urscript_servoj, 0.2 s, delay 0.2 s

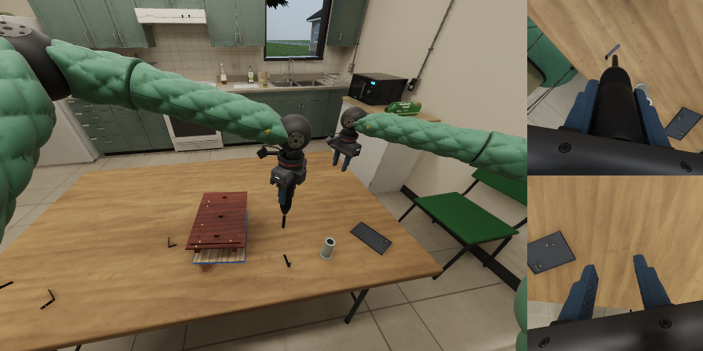R joints 89 66 -90 102 -91 89 -73, 761 -456 1041, 0 0 -100, 94 34 0, 40. L joints 112 13 -105 116 -75 72 139, 548 -155 1100, 0 1 -100, 65 -76 0, 36. Torso joints 717. Base. Camera 150 -20 1490, 79 -13 -60, -16 -99 0
servoj([1.5552, 1.1461, -1.5662, 1.7861, -1.5851, 1.5559, -1.2828]) # right
rq_move(163) # right
servoj([1.9559, 0.2230, -1.8359, 2.0321, -1.3060, 1.2632, 2.4215]) # left
rq_move(171) # left
set_torso([0.717])
set_base([0.000, 0.000, 0.0000])

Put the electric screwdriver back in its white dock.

servoj([1.5554, 1.1451, -1.5663, 1.7870, -1.5858, 1.5561, -1.2810]) # right
servoj([1.9371, 0.0452, -1.8119, 1.8984, -1.2907, 1.2574, 2.4687]) # left
rq_move(255) # left
set_base([0.000, 0.000, -0.0003])
